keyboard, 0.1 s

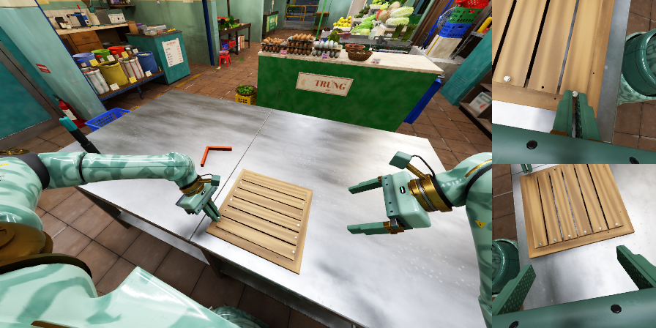R 272 370 209, -54 81 24, 42 1 91, 110. L -101 512 258, 43 86 -28, -39 -10 -91, 6. Base. Head 23 46. Camera 562, 0 72 70, 100 0 0

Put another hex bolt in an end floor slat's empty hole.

L> f1 i1 x6
